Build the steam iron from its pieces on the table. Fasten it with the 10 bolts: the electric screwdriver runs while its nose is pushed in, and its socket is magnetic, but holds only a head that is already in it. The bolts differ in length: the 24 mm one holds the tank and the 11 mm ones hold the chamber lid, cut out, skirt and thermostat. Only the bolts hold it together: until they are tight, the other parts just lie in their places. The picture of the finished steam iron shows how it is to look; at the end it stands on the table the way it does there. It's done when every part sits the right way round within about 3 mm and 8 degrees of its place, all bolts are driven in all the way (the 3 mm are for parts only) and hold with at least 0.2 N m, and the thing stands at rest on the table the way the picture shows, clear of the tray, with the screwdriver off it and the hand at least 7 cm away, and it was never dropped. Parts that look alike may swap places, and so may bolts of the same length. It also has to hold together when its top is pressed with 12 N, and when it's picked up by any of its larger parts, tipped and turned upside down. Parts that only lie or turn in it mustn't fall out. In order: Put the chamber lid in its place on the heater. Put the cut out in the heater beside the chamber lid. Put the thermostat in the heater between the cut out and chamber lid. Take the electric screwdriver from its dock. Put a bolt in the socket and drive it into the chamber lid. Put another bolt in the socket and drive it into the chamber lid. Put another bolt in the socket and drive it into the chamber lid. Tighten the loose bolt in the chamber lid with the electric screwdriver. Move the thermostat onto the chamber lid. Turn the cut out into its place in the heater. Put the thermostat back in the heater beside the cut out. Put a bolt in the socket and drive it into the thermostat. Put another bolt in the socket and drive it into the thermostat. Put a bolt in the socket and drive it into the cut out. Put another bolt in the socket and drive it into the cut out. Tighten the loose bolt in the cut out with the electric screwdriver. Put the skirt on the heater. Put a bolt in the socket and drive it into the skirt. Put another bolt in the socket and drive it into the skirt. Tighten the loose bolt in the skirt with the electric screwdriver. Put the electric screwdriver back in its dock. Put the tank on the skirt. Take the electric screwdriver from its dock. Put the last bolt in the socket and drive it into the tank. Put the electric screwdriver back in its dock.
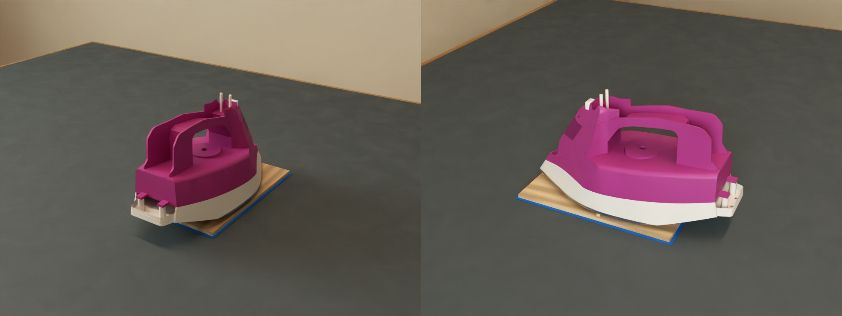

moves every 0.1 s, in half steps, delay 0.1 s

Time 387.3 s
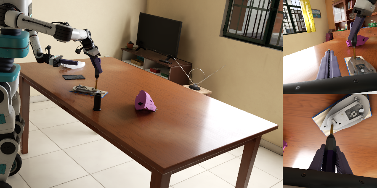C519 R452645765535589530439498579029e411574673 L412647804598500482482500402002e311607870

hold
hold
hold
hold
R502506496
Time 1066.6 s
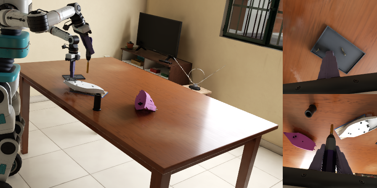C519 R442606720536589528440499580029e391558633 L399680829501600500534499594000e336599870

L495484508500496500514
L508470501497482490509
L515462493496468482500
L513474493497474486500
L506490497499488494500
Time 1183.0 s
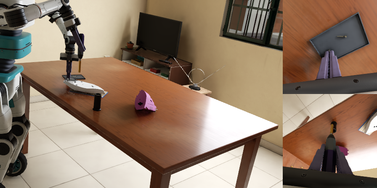C519 R436597687545589503495499600029e370554621 L393681824502599490599499511002e348572877

R489500533506490501500 L500482500498502500500
R483502553512484503500 L504470498498510500500
R478504570514478503500 L508462497498522500500
R473506582516474501500e511502509 L514462495498536500500
R470506588516472499500 L518466496496546498500
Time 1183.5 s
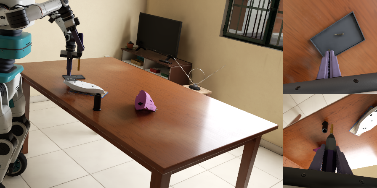C519 R432598698543589514484492598029e372555623 L394675824501599489600499502002e346570878

R472506594514470497500 L521472494494554495500
R471506600514470497500 L523476492492560495500
R477504600512472497500 L527476492491564493500
R481506599508472497500 L529476490489566491500
R486506595504474496500e544500552 L529476488487568487500e512490497
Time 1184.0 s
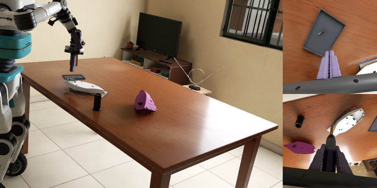C519 R425600724538585537458480589029e380557629 L399667822498599483588494453002e348569877

R490504591503476494500 L527476486485568485500
R492502588501478494500 L527476486481566482500
R494502588498478496500 L525480484480564480500
R500504590494478495500 L526482482480560478500
R506502595493478493500 L526482480478556476500
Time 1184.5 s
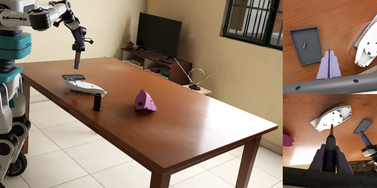C519 R423601749531583545438482576029e392557646 L406661819497595470541473413002e350568876

R508500597493478493500 L524484480478550474500
R506498597491480493500 L524486480478546472500
R508496595491480493500 L522486478477544470500
R510498591491480493500 L518486475473542468500
R511500583490482495500 L518488475473540464500
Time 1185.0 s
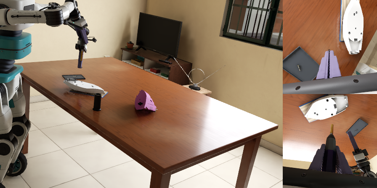C519 R425602776526586544423491563029e400555673 L412657813501587451490451413002e349569877

R508504573490486495500 L518488475473538462500
R507506559492488497500 L518486473473534462500
R506508543494492497500 L518488473473530462500
R504510522 L516488473473528462500
R501508508500498498500 L514488473471526459500
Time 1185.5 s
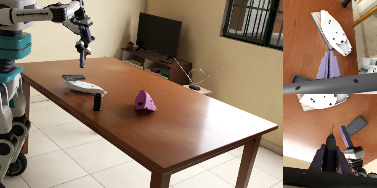C519 R427604794523589539415499553029e400554694 L418654807508570429445443438002e348574877

L512488473472522457500
L514490473470520455500
L514488473468520451500
L514488473466516449500
L514488473466514451500
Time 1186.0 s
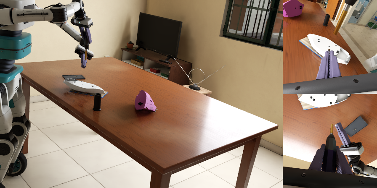C519 R428605795523589539415499552029e400554695 L422651799513542410415459468002e350583874

L512488473468510451500e523552470
L510488475470508453500
L510490479474506458500
L505496484480504470500
R500498500 L503498490487502483500
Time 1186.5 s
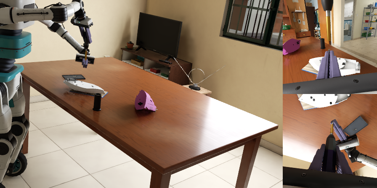C519 R428605795523589539415499552029e400554695 L426648792515507401401493484002e355597866

L500498496
L498500500500500498500
hold
L500500500
hold
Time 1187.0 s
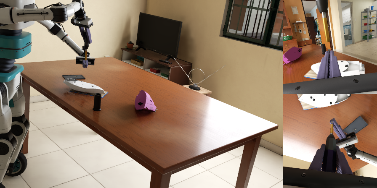C519 R428605795523589539415499552029e400554695 L426647791515500401401500485002e356601864

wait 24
L500498500500500500509
L498490498
L498480498
L498478498
L498480498
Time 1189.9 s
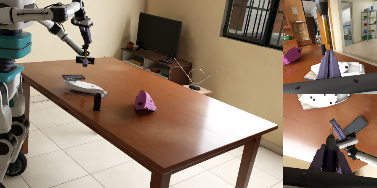C519 R428605795523589539415499552029e400554695 L426645791515500401401500485002e355599865

L498486498500500500509
L498488500500500500509
L500490502500500500509
L500492500
L500490500498500500509
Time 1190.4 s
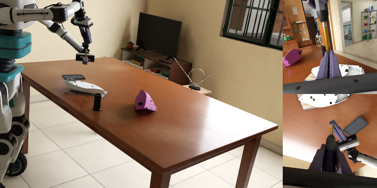C519 R428605795523589540415499552029e400554695 L426641791515501401401500485003e354597867

L502488500
L502488500498500500509
L500490500
L500492502
hold
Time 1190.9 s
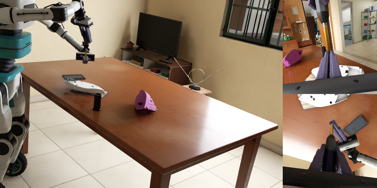C519 R428605795523589540415499552029e400554695 L426640790515501401401500485003e354596867

R500506498 L502496502
hold
L500496502
hold
hold
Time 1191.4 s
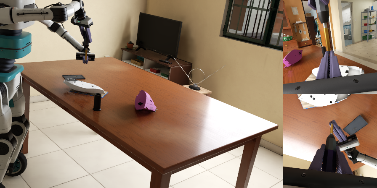C519 R428604796524588540415499552029e400554695 L426640791515501401401500485003e354596867

hold
hold
hold
hold
hold
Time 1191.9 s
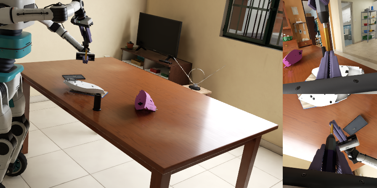C519 R428604796524588540415499552029e400554695 L426640791515501401401500485003e354596867

L500496500498500500490
hold
hold
L500494502
L500490504
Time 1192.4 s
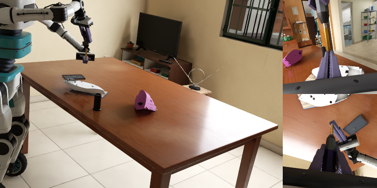C519 R428604796524588540415499552029e400554695 L426640791515501401401500485002e354596867

L502490504
L502490502
hold
L500494500
L498496502
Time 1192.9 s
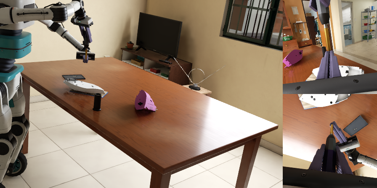C519 R428604795524589540415499552029e400553695 L426639792515501401401500485002e353596868

hold
L500496502
L500498500
L500504498
L498508498
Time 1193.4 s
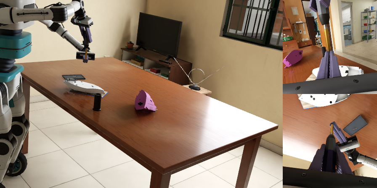C519 R428604795523589540415499552029e400553695 L426639792515501401401500485002e353596868

L498506498
L498504500500500500500
hold
hold
hold
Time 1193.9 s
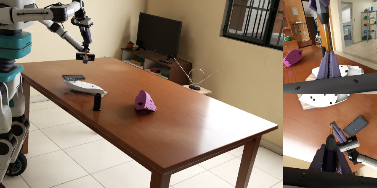C519 R428605795523589540415499552029e400554695 L426640792514500401401500486002e354597867

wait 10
L500500500500500500515
L500500500500500500509
hold
hold
hold
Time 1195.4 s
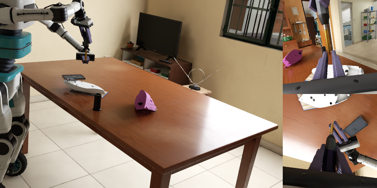C519 R428606795523589539415499552029e400554695 L426640792514501401401500486011e354597867

hold
R500498500
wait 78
R500494500
R500488500
R500480500
R500480498
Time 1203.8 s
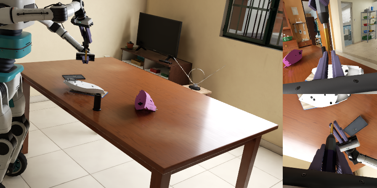C519 R428605795523589539415499552029e400553695 L426640792514500401401500486011e354597867

R501484492 L498500504
R501494486502502500500 L497502510
R498508474506502501500 L497506516
R495520459510502501500 L496510518504500500503
R496526449512502503500 L498516504512500503500
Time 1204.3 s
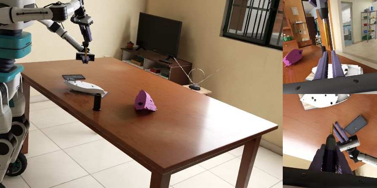C519 R428603792524588541415498553029e401553691 L425641794515500401401500485011e353597867

R493532445510502503500 L501522486520498506500
R491538445506502501500 L505528462529500509500
R487544445 L507532446535500511493
R485546446 L506534436539500511500e522466504
R484548450496498502500 L504534434541502510486
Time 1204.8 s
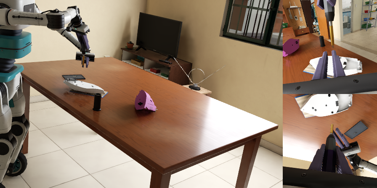C519 R426612778524585547416494554029e401561672 L426648788514522403401497485014e354592869

R482552452492498501500 L504534434541506508500
R482556454488498501500 L504536434541506508500
R485554461488498499500 L503534440538506507500
R489550469490498499500 L502532448530506505500
R492544481494498499500 L502534458520504502500
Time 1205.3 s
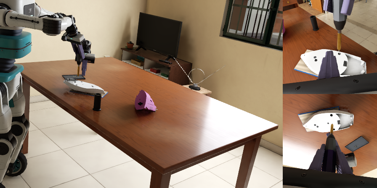C519 R421627765523588542415497553029e399566663 L427657770507557418401495488000e366584865

R495534492 L503536466514502501500
R498522496498500500500 L502534474
R500512498 L500528480
L497522488
L501512494500500500500
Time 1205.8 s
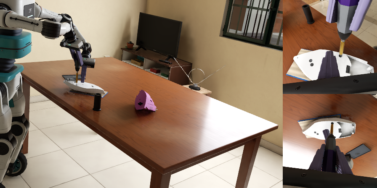C519 R420636763523589539415499553029e399570662 L427666762505566425401495489000e375585857

L500506496
hold
hold
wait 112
R500500500
R500502500
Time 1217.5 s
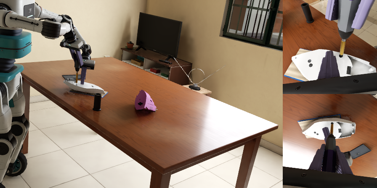C519 R420636763523589539415499553029e399570662 L427668761505566425401495489000e376586856

R500506500
R500508500
R498508500
R498506500
R500504500
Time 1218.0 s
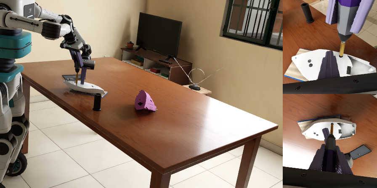C519 R420638763523589539415499553029e399571662 L427668761505566425401495489000e376586856

hold
hold
R498498500
hold
hold
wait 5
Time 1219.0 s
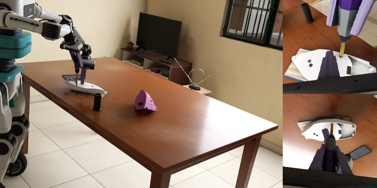C519 R420638763523589539415499553029e399571662 L427668761505566425401495489000e376586856

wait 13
R500500500
hold
R502502498
R502502498
R500504500
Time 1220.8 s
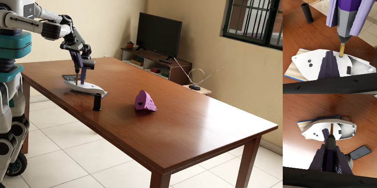C519 R420639763523589539415499553029e399571662 L427668761505566425401495489000e376586856

hold
R500502500
R500502500
R498504498
R498508498
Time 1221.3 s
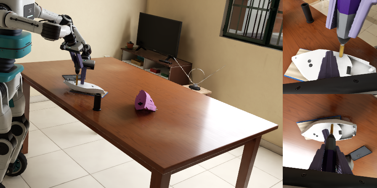C519 R421640763523589539415499553029e399572662 L427668761505566425401495489000e376586856

R498510496
R498510496
R498506498
R500502500
R502500500
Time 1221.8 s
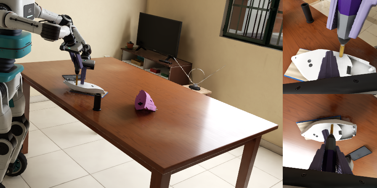C519 R420640762524589540415499553029e398572662 L427668761505566425401495489000e376586856

R502500500
R502500500
hold
R502500498
hold
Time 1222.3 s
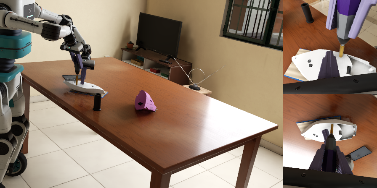C519 R421640763523589539415499553029e399572662 L427668761505566425401495489000e376586856

hold
hold
hold
hold
hold
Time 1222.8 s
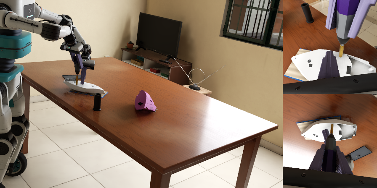C519 R421640762523589539415499553029e398572662 L427668761505566425401495489000e376586856

hold
hold
R502504502
R502508504
R500512504
